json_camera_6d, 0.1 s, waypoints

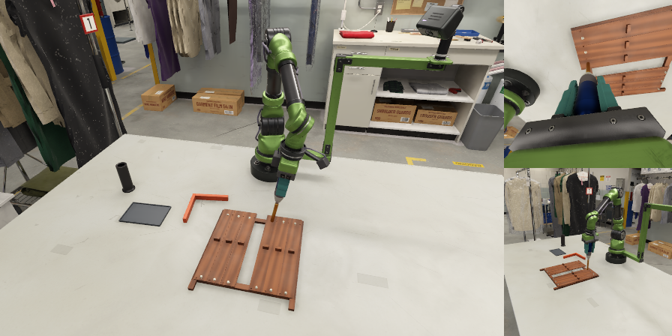R 89 57 853, -13 77 63, -22 59 -77, 34. Camera 691, -2 -83 -56
{"arm": {"position": [0.089, 0.057, 0.853], "rotation": [0.966, 0.242, -0.095, -0.225, 0.595, -0.772], "gripper": 0.034}}

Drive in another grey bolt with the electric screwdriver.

{"arm": {"position": [0.120, 0.075, 0.842], "rotation": [0.920, 0.390, 0.043, -0.239, 0.643, -0.728], "gripper": 0.024}}
